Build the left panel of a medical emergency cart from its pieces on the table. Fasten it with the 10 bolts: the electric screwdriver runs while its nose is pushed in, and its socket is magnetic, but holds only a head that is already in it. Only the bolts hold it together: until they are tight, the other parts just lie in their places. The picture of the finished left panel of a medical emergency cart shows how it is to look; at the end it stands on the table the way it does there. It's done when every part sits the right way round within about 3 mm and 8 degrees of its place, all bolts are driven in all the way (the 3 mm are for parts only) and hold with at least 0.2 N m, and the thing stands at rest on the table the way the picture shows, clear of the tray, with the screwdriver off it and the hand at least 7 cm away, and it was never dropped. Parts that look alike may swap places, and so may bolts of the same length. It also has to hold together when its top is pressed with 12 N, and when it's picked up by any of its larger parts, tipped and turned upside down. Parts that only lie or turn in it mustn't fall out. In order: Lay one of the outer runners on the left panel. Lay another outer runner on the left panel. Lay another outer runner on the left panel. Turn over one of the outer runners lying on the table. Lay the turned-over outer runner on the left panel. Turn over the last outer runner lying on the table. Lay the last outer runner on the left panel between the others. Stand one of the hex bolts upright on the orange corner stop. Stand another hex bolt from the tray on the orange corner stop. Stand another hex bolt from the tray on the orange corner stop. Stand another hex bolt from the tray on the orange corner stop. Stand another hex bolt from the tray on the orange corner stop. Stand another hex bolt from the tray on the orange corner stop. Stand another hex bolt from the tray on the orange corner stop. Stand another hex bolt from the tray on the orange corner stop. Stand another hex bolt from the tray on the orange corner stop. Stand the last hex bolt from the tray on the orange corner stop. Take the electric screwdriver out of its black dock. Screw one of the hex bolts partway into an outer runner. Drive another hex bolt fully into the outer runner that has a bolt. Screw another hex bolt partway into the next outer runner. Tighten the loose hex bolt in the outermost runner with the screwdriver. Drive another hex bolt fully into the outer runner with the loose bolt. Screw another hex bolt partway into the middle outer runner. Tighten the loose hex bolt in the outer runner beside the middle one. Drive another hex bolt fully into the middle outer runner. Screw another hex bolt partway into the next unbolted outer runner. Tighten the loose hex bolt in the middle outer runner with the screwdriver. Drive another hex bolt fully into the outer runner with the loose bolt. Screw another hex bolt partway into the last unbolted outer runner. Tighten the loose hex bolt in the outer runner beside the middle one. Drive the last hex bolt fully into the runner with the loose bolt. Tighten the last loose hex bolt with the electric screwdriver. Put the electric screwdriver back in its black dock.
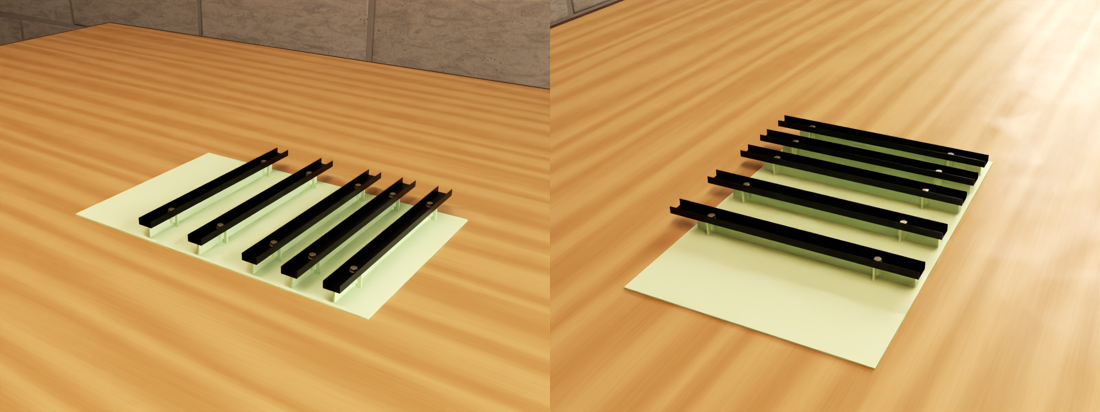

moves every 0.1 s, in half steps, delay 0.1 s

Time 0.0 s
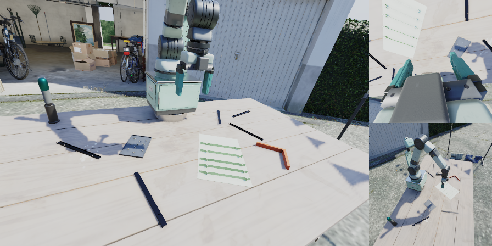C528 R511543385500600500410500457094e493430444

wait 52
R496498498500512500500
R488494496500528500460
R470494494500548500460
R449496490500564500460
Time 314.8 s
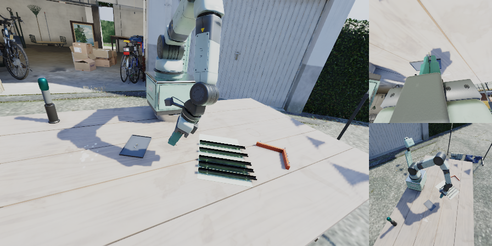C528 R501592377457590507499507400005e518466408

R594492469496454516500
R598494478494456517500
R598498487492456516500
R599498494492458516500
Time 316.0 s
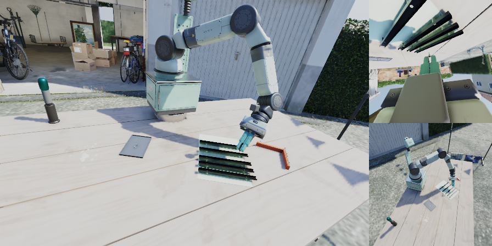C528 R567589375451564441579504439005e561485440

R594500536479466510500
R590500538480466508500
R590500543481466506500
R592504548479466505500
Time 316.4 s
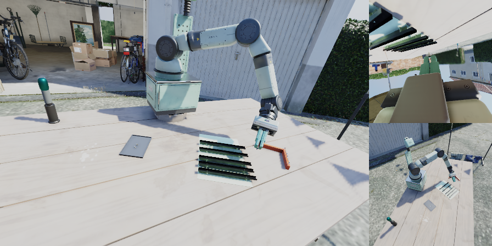C528 R586589382463552423591503458005e568491451

R594506554476466504500
R592506557474466503500
R589506560474466503500
R580508560473466500500
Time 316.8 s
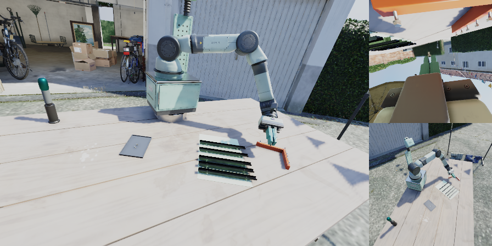C528 R606590393483537409598501482005e574502467

R571512555474468498500
R561520548483478498500
R546522534492490498500
R527526518
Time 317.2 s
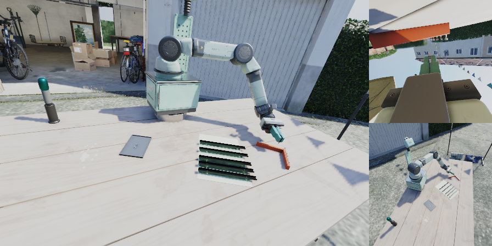C528 R622593405504520402600500504005e575515480

R513526504
R504520496
R501514494
R500508496
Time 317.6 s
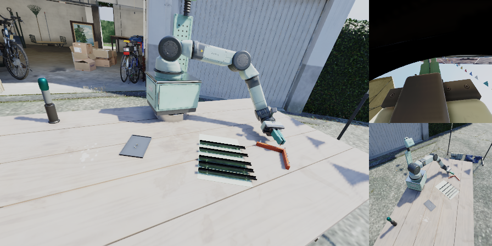C528 R626598407505519402600500505005e575523480

R497506496
hold
hold
hold
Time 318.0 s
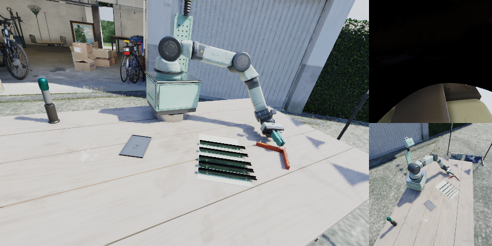C528 R626599407505519402600500505005e575524479

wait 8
R501502498
R501504498
hold
hold
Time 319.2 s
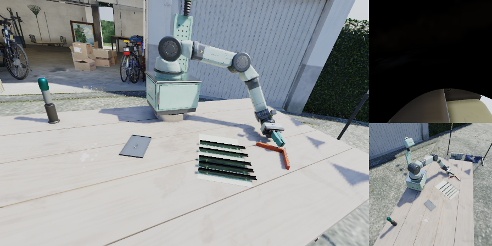C528 R626600406505519402600500505005e575524479

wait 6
R500500500500500500514
R500500500500500500506
hold
hold
hold
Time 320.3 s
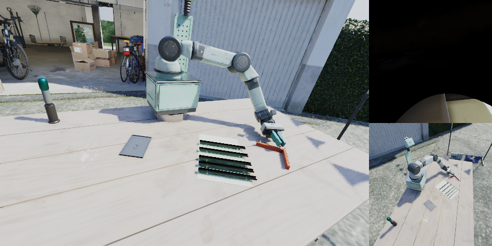C528 R626600406505519402600500505011e575525479

hold
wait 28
R499488506500502500500
R498470513503506499500
R485460504511524496500
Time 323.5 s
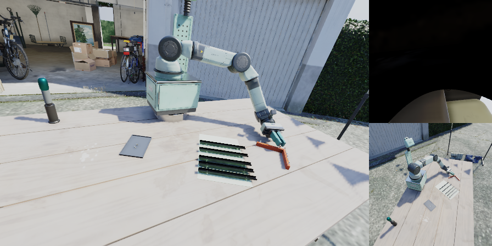C528 R626598407504519402600499504011e575521480

R466460483521548495500
R449466463523558494500
R433470446522560491500
R422478441520554492500
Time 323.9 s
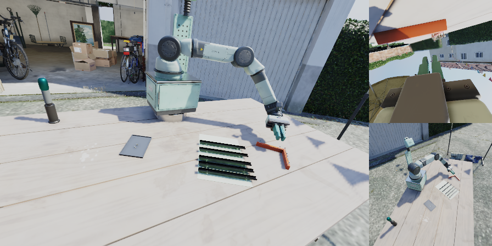C528 R619590404477531408597497475011e575516471

R416482440516550490489
R410488444514546489500
R410492448513542488500
R406496451510540489500
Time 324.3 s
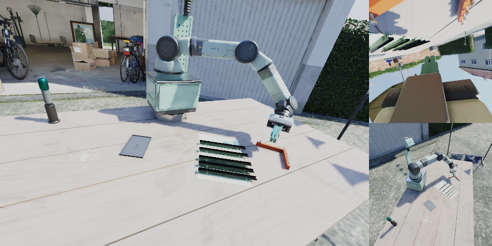C528 R600586391448545428580496440000e572508455

R403496449510540489500
R402494455510540489500
R404492463507538490500
R403494465505536489500
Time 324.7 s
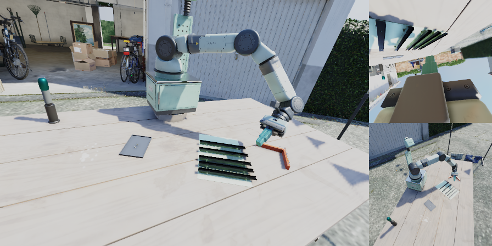C528 R579585381434555450558495418000e566498440

R403496467506536487500
R403498471506538487500
R402500478505538489500
R397502482504538488500
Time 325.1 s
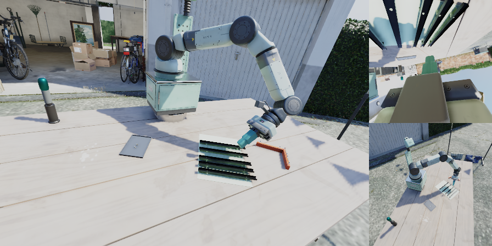C528 R558585374428563472532495406000e556490428

R399504487501536489500
R399504492501536489500
R399502496502536487500
R397500500502538487500
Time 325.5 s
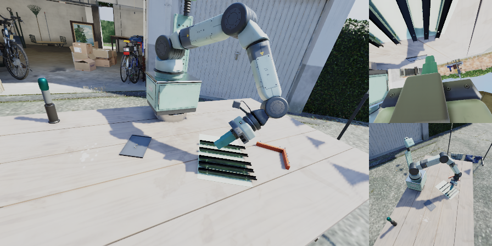C528 R532585371429571496500495400000e541481415

R403498503501540489500
R404498508499540488500
R403502516497540487500
R403504521496542489500
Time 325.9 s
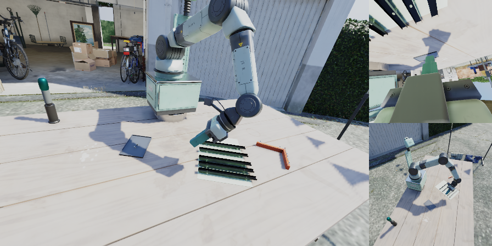C528 R513585372437576513474496403000e531476409

R406506522496542489500
R404508526496546489500
R406512527495546488500
R411514531494548490500
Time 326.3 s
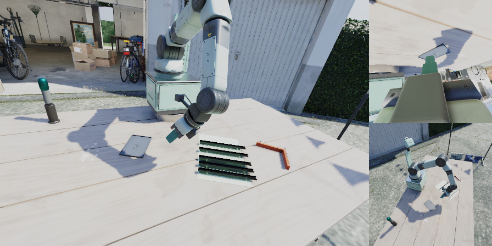C528 R489587378453582532440497420000e510470402

R415516536494552490500
R422520539491556491500
R428522540488558492500
R436526539488560492500
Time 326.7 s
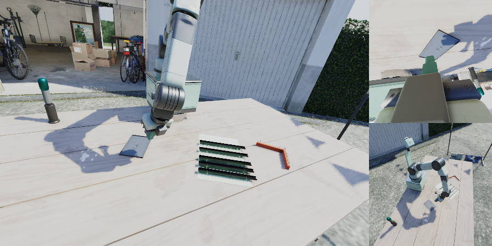C528 R471591386475588541413498451000e492468399

R445530539487562494500
R461534534489558495500
R474538525490550497500
R487536513494534499500
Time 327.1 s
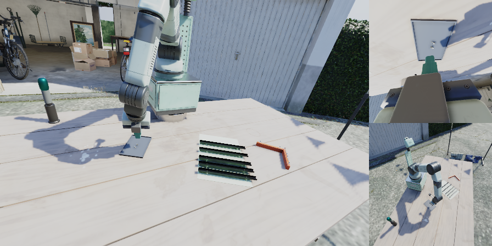C528 R461597393495591540401499490000e479469398

R493530505496518498500
R496522503
R497516501
R500510500
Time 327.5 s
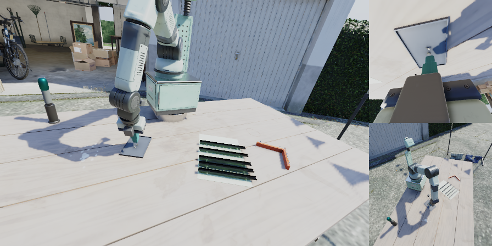C528 R458604395503593537400500507000e472473396

R500508500
R500504500
hold
hold
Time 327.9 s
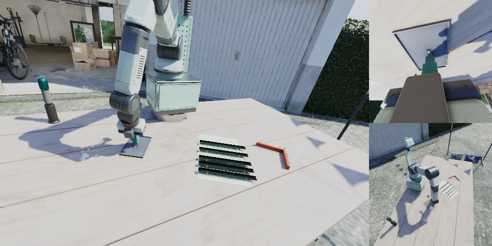C528 R458606395503593537400500507000e472474396

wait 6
R500504500
R501510498
R501510498
R500506500
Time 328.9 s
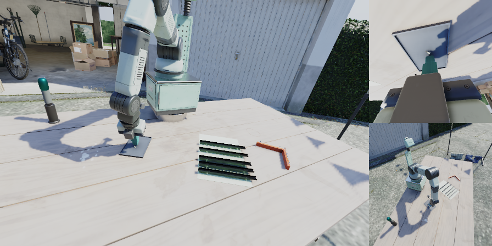C528 R458607395503593537400500507000e472475395

R500502500
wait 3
R498500495
R498502486
R500502482
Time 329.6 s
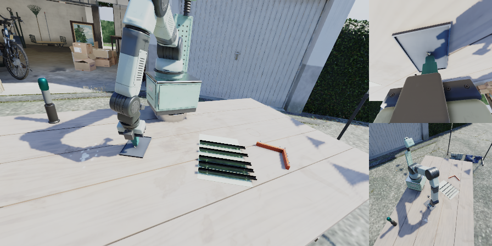C528 R458607394503593537400500507000e472476395

R500500482
R498498486
R500500491
R500500496
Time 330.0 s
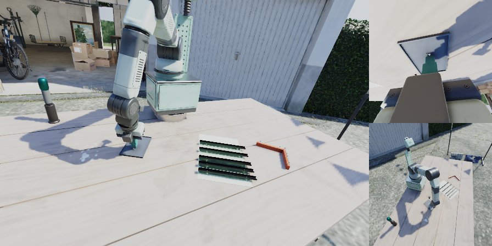C528 R458607391503593537400500507000e472477394

R499500497
hold
R500500500
hold
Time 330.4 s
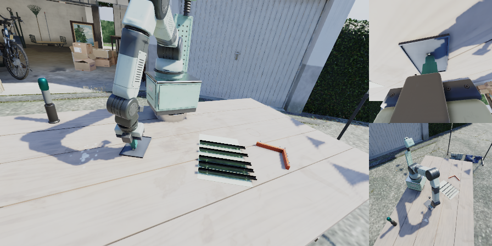C528 R458608390503593537400500507000e472477394

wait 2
R500498500
R500486504
R501468512499502502500
R499446515495518506500
R496430516488538514540
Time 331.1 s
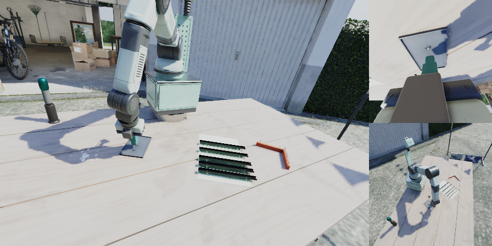C528 R458603392503593536400499509000e473474396

R496432509484552519540
R496446500483562521540
R495460493481570520540
R495474488479570516540
